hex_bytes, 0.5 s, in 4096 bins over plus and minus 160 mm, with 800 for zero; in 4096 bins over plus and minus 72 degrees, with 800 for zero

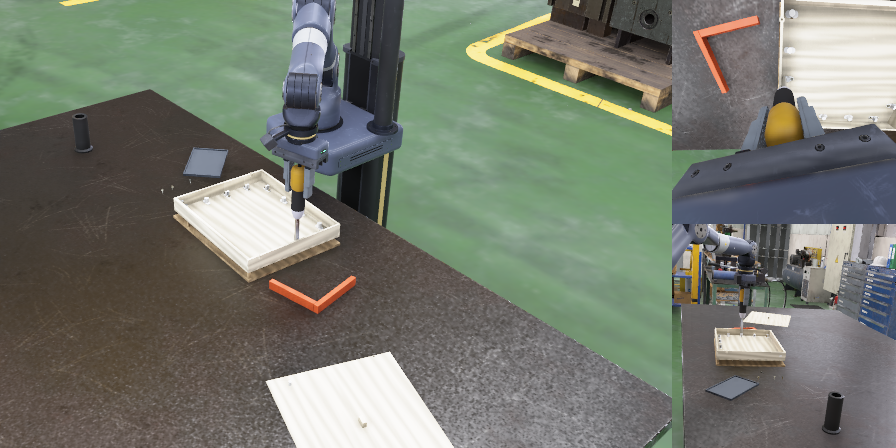R -31 879 1519, 0 100 0, -85 0 52, 36. Base. Camera 1062, 3 54 84, 100 -5 0

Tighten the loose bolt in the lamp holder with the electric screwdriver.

7FD8007D680A7FD7B4FFF800800800
